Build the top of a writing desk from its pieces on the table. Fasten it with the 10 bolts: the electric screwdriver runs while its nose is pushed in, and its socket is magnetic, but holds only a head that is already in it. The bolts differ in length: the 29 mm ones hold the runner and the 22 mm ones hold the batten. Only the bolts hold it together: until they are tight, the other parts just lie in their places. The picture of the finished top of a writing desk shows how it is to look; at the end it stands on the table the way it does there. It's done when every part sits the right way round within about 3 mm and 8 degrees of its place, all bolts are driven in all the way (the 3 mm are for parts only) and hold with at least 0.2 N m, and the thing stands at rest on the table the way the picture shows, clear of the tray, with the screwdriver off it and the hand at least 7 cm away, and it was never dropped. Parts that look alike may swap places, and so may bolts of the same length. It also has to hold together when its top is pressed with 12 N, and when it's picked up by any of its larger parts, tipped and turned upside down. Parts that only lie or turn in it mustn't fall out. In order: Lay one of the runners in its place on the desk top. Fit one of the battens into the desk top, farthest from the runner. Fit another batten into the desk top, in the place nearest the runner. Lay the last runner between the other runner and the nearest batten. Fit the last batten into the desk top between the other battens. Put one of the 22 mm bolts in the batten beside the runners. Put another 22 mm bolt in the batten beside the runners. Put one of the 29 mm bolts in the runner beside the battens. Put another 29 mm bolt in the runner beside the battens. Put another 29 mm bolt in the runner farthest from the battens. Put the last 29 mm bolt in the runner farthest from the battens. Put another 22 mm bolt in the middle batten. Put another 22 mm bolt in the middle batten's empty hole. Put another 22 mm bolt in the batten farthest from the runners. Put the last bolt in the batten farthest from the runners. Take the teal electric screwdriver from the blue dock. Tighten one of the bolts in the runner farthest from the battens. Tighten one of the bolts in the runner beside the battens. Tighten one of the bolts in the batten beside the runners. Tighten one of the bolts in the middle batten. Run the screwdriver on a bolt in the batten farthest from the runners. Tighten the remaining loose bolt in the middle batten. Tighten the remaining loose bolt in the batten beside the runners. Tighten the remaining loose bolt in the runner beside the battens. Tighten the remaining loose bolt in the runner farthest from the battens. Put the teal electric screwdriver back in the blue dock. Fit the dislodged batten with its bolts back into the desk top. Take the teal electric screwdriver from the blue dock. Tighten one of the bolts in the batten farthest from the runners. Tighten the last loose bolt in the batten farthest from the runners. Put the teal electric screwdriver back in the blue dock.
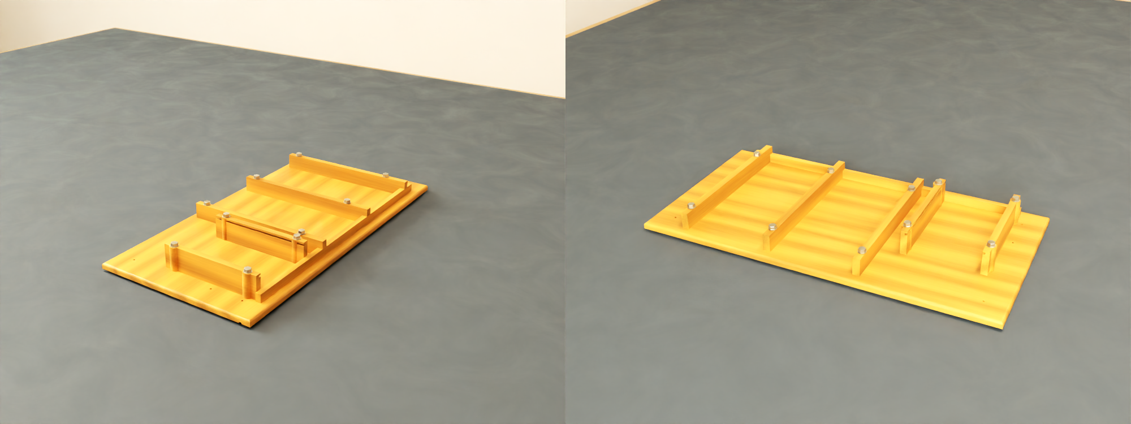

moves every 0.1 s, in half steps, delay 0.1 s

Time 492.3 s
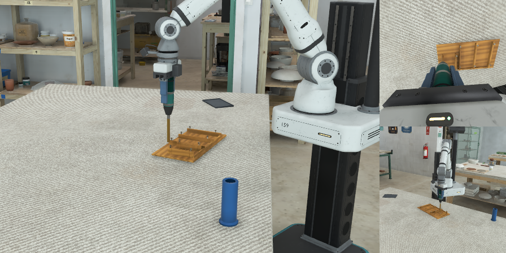C517 R481602627500600499541501591035e557491650

R509502495
R507502496
R505504497
R502504499
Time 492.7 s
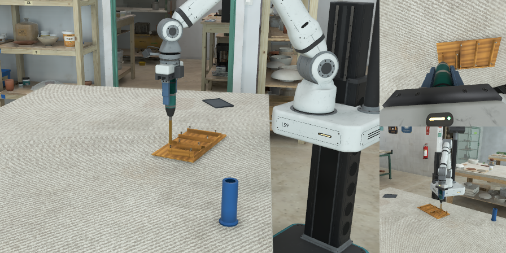C517 R482603626500600499541501591035e557490650

R500504500
R500502500
hold
R502500499
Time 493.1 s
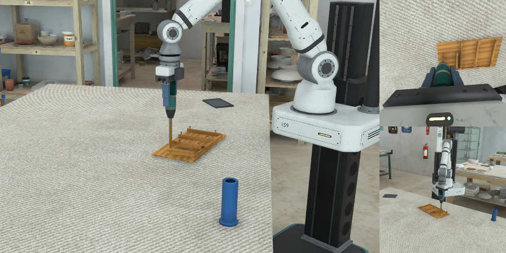C517 R482604626500600499541501591035e557491649

hold
hold
hold
hold
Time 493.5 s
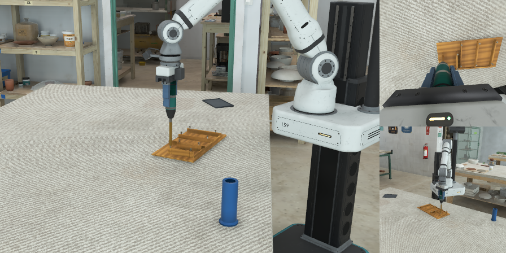C517 R482604626500600499541501591035e557491649

hold
hold
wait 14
R501500502
R501504502
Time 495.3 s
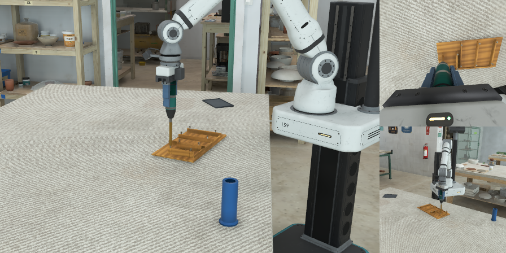C517 R482604626500600499541501591035e557491649

R501506502
hold
R500506500
hold
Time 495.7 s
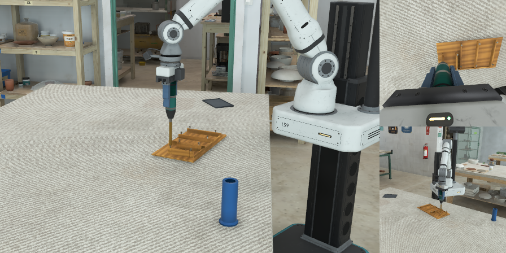C517 R482604627499600499541501591035e557491649

R500506500
R503506501
R500506500
R500506500500502500500
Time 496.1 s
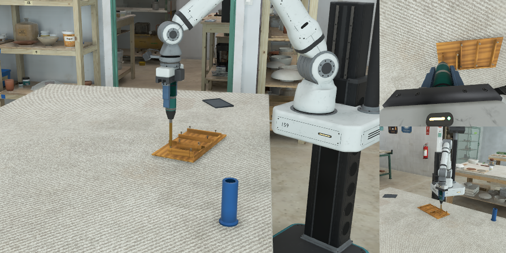C517 R482605627500600499541501591035e556491649

R500506500
R500506500
R500506500
hold
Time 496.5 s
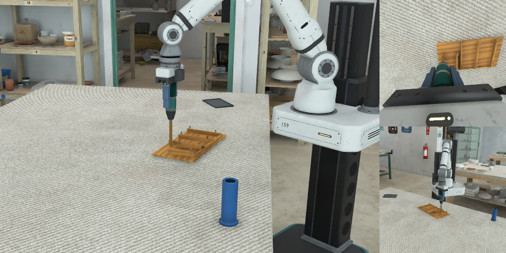C517 R482605627500600499541501591035e556491649

R500508500
hold
hold
hold
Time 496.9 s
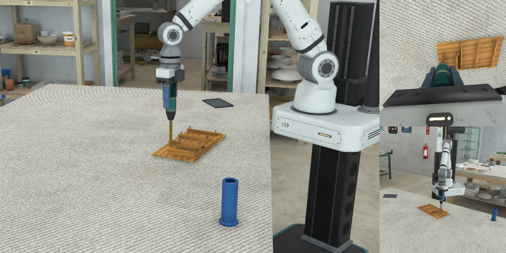C517 R482605627500600499541501591035e556491649

R500508500500502500500
hold
hold
hold
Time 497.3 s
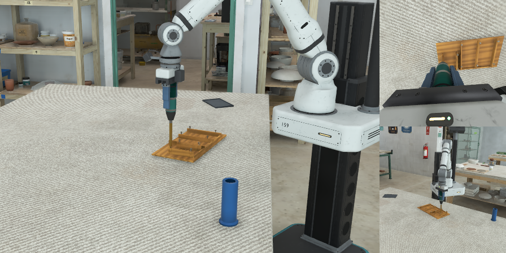C517 R482606627500600499542501591035e556491649

hold
R500508500
hold
hold
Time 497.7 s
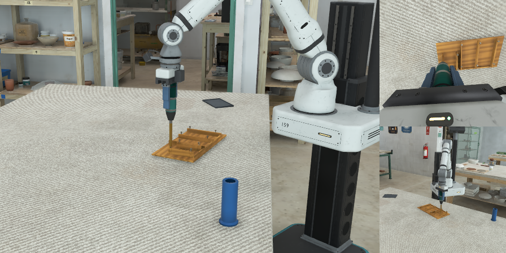C517 R482606627500600499542501591035e556491649

hold
R500508500
R500508500500502500500
hold
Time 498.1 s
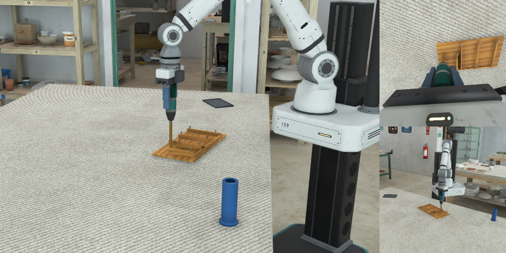C517 R482606627500600499542501591035e556491649

R500508500
hold
hold
hold
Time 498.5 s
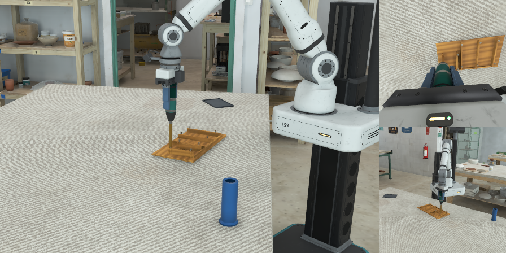C517 R482606627500600499543501590035e556491649

R500508500
hold
R500508500
hold
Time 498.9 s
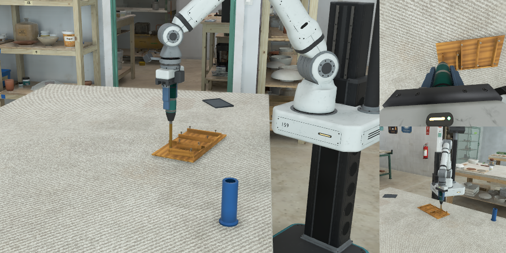C517 R482606627500600499543501590035e556491649

R500508500
R500508500500502500500
hold
R500508500
